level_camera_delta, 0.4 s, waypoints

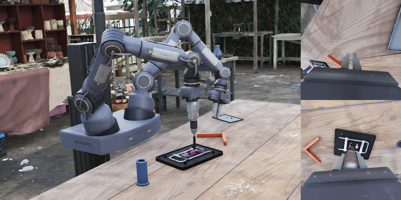R 152 403 1544, 0 100 -1, -58 0 -81, 35. L 309 520 1962, -24 89 -38, 89 36 28, 10. Base. Camera 583, -1 21 98, 100 6 0

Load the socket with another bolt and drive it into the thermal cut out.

R500499500500500500465 L543503556508559469500 B500500500
